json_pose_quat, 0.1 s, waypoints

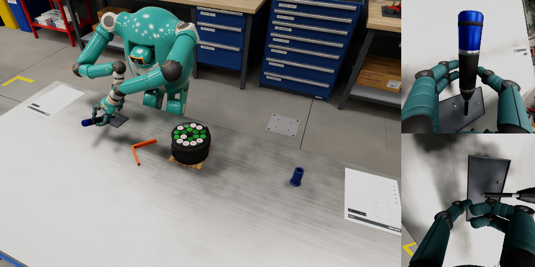R 319 -85 36, 32 -1 -95, 95 -3 33, 0, tips 0 -1 146, 12 11 108, -12 11 109. L 492 -86 79, 35 -57 -74, -30 -82 49, 28, tips 0 23 145, 12 -22 146, -12 -22 146. Base. Camera 1305 875 1007, -68 -31 -67, -41 91 -1
{"right": {"position": [0.319, -0.085, 0.036], "rotation": [0.118, 0.710, 0.685, 0.115], "gripper": 0.000, "thumb": [0.000, -0.001, 0.146], "index": [0.012, 0.011, 0.108], "middle": [-0.012, 0.011, 0.109]}, "left": {"position": [0.492, -0.086, 0.079], "rotation": [0.287, 0.929, -0.092, 0.217], "gripper": 0.028, "thumb": [0.000, 0.023, 0.145], "index": [0.012, -0.022, 0.146], "middle": [-0.012, -0.022, 0.146]}, "base": [0.000, 0.000, 0.000]}

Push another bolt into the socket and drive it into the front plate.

{"right": {"position": [0.310, -0.088, 0.039], "rotation": [0.118, 0.710, 0.685, 0.114], "index": [0.012, 0.012, 0.109]}, "left": {"position": [0.499, -0.087, 0.086], "rotation": [0.194, 0.952, -0.071, 0.224], "gripper": 0.014, "thumb": [0.000, -0.001, 0.135], "index": [0.012, -0.003, 0.138], "middle": [-0.012, -0.002, 0.139]}}
